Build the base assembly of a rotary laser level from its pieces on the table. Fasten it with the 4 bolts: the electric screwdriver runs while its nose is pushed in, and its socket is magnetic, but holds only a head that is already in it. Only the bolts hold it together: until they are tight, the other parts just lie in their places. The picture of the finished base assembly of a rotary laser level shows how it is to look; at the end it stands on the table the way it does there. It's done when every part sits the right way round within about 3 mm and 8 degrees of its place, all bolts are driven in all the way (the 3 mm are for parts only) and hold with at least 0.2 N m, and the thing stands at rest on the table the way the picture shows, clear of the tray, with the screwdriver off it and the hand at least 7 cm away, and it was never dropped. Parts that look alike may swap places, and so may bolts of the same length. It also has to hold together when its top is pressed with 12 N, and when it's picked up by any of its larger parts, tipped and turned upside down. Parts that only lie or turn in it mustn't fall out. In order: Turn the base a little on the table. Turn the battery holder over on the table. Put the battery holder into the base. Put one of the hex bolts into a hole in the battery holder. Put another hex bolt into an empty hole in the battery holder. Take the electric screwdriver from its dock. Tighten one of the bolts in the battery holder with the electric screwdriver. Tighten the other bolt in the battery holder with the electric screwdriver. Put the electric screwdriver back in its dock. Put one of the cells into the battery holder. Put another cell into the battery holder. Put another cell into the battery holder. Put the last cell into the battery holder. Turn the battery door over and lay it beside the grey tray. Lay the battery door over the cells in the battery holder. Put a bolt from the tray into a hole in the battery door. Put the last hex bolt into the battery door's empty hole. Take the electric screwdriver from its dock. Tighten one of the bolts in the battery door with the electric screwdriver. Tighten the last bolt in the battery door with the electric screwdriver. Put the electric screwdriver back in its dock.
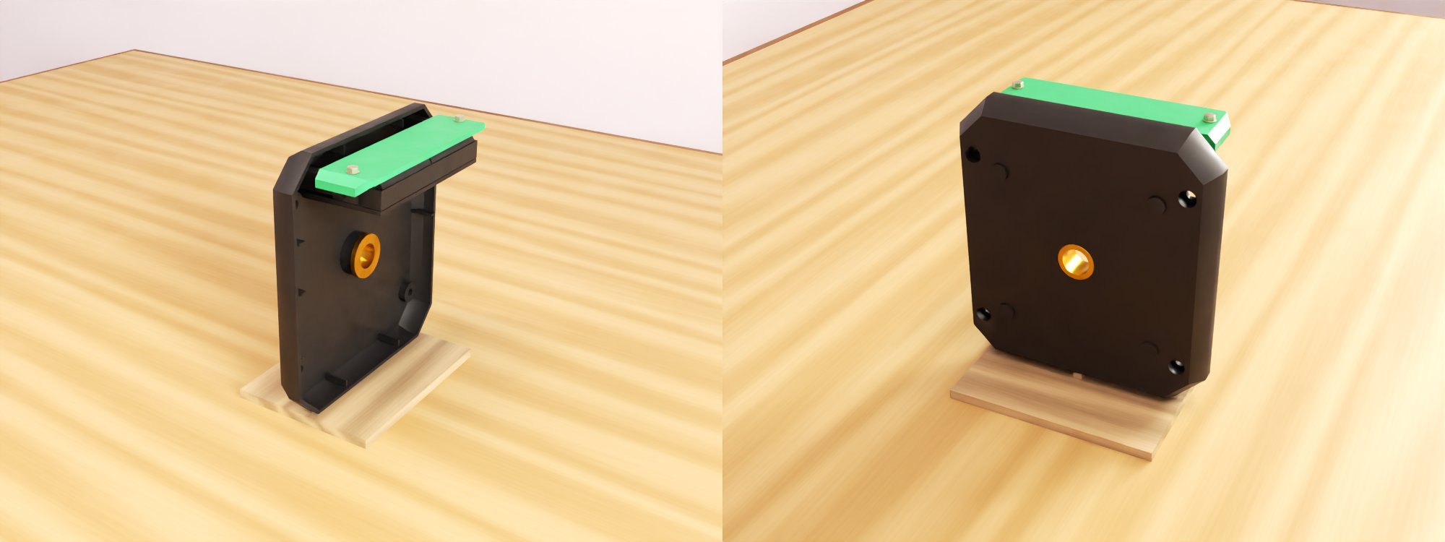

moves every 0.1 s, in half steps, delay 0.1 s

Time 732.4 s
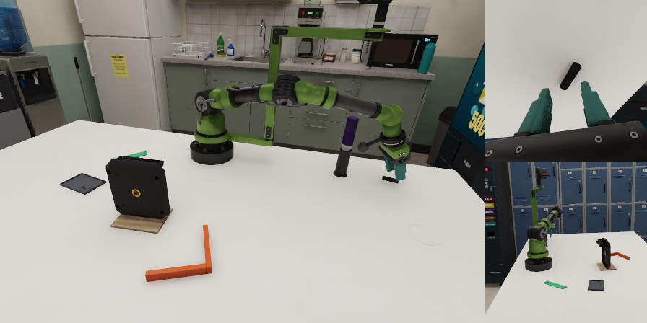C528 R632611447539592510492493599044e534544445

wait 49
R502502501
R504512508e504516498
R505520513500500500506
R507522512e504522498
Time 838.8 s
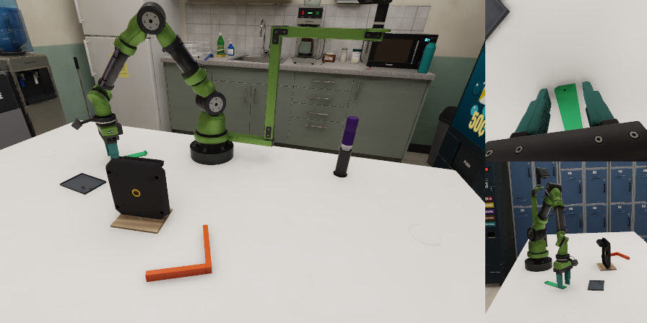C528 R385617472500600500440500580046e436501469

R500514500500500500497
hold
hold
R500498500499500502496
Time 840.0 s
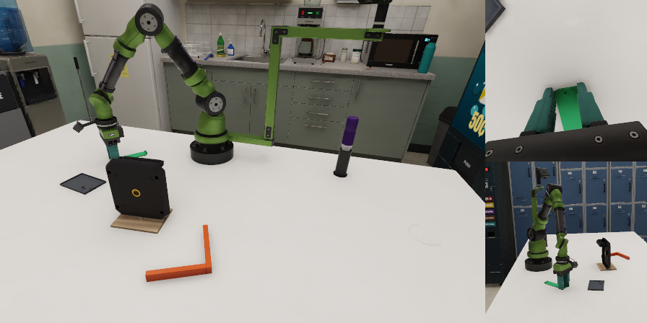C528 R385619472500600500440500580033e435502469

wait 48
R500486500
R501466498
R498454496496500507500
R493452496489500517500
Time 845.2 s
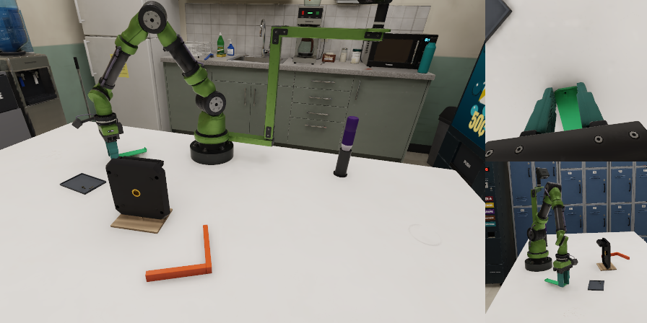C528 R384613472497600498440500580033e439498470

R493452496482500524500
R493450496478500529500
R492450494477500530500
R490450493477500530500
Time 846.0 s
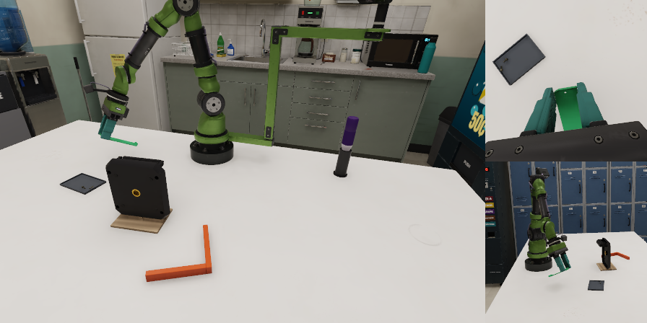C528 R380593469459586470440500580033e458489486

R470472477477500530500e501500496
R467476473477500530500
R461482471477498530500
R456486472477500530500
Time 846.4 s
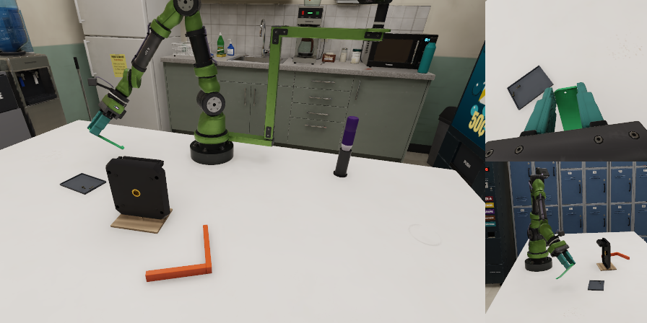C528 R374588464442569456440501580033e459489487

R454488469478500533500
R454490469478500533500
R455490470479500531500
R455490470479500531500
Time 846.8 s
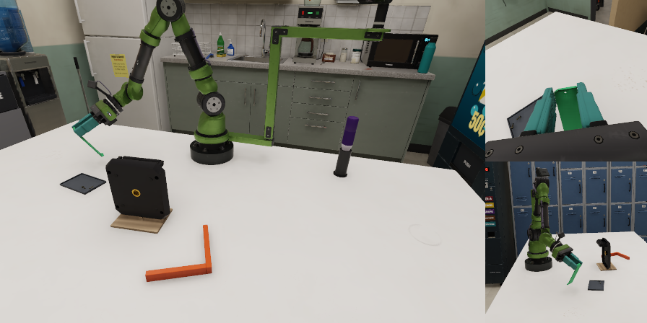C528 R363585456428543446440500580033e444494481

R455490470477500530500
R457490471477500530500
R457490471477500530500
R460492470477500530500
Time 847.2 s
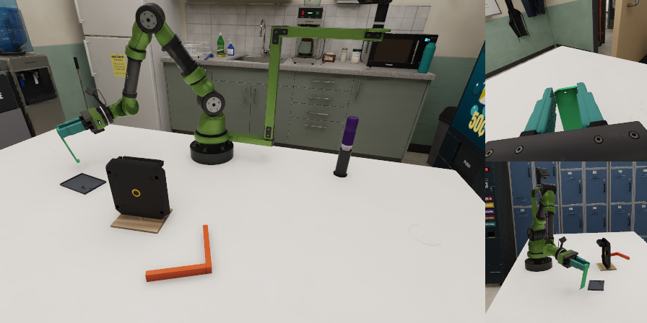C528 R353583450421516441440500580033e429503475

R466496472477500530500e438564460
R471502478477500530500e442572451
R481510485477500530500
R488516492479500527500
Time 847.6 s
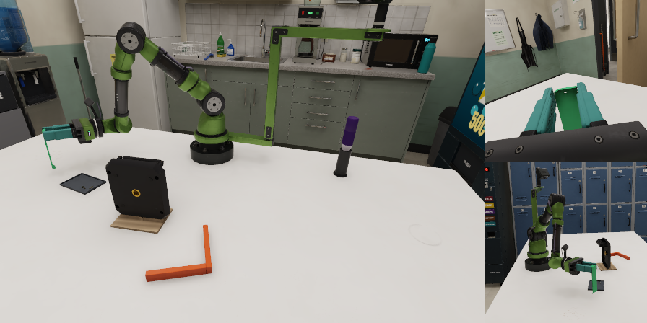C528 R347584445421487440440500580033e416518467

R493518496483502522500
R496516499487502515500
R499510502494500508500
hold
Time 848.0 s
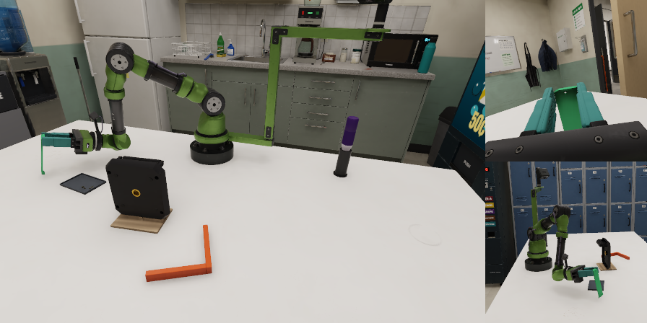C528 R346587445423473443440500580033e410529465

hold
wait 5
R500504500
R500512500
R501516498502500497500
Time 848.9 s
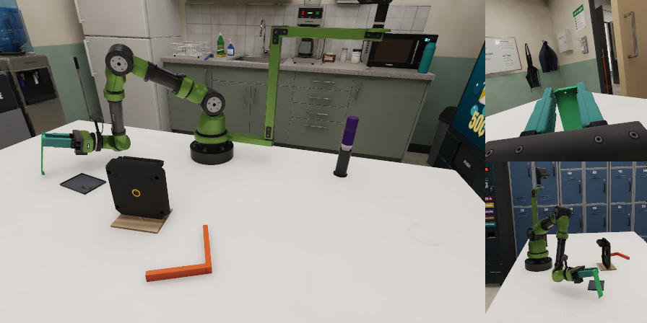C528 R346587445423473442440500580033e410529465

R501510498510500485500
R501504498520500475500
R500502500524500468500
R500502500524500468500
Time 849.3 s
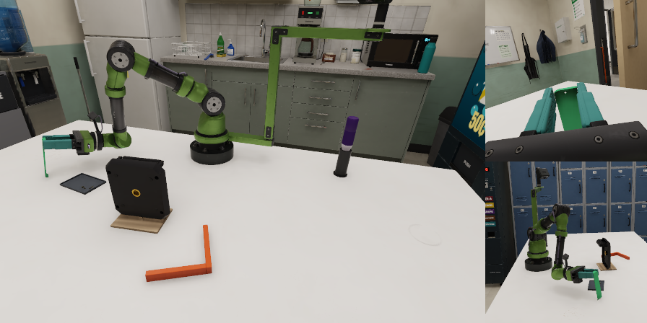C528 R346590444421485441440500580033e412524466

R500502500524500468500
R500502500524500468500
R500504500524500468500
R500504500524500468500
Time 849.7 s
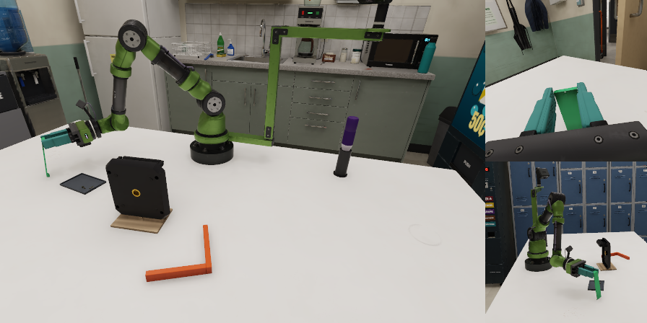C528 R346590444421518441440500580033e425508469

R500504500525500466500
R500504500525500466500
R500506500524500468500
R501506498523500470500
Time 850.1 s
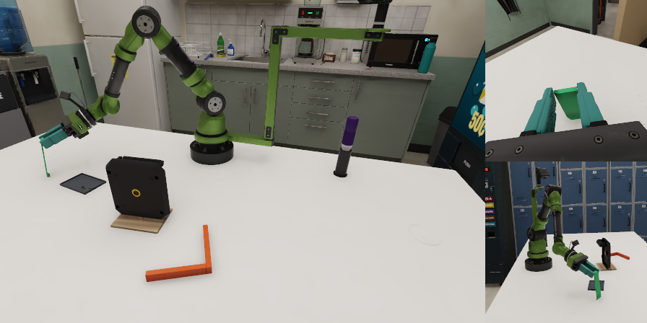C528 R346590444429547447440500580033e434501471

R500506500523500470500
R501504503523500470500
R498502503521500473500e506500492
R499502502518502476500e505508465
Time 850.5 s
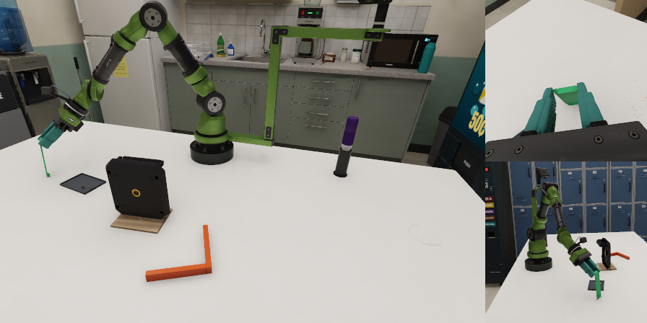C528 R346591444441567455440500580033e436499474

R500504500520502475500
R502506501523500470500
R502508504524500468500
R505510503525502466500
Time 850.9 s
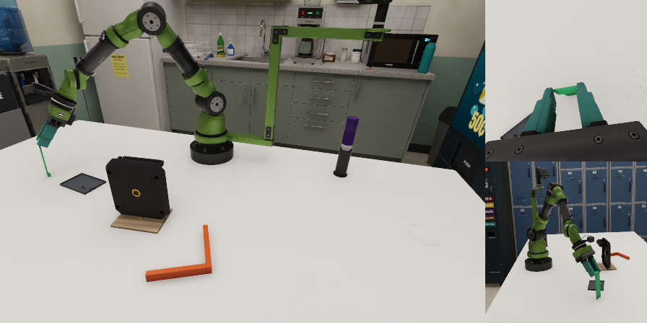C528 R345591444458585468440500580033e436503462

R518516512522502471500
R539524529517500478500
R552534540512500482500
R555540540510500485496
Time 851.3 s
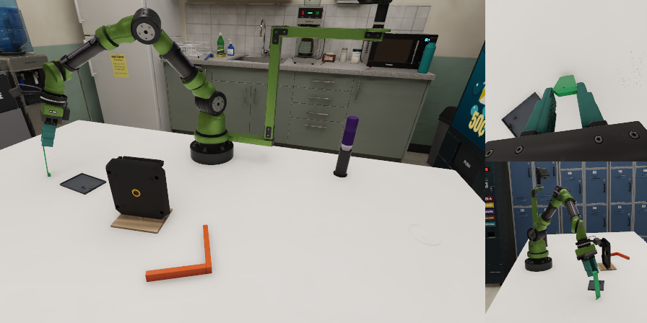C528 R349592447472594480440499580033e436505458

R551546535510500485508
R546552531510500485500
R538554526510500485500
R531556519510500485500
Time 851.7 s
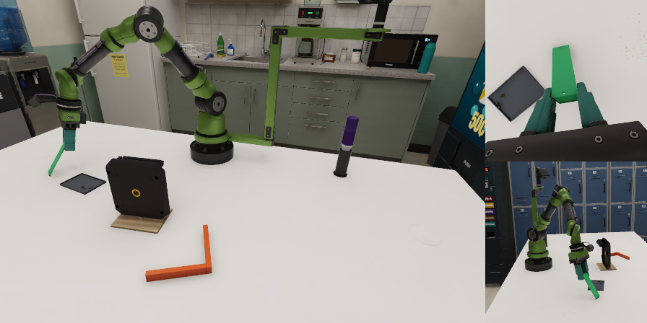C528 R360600455482598487440500580033e437505458

R523558513510500485500
R517554511509500487500
R513550509509500487500
R508546506509500487500
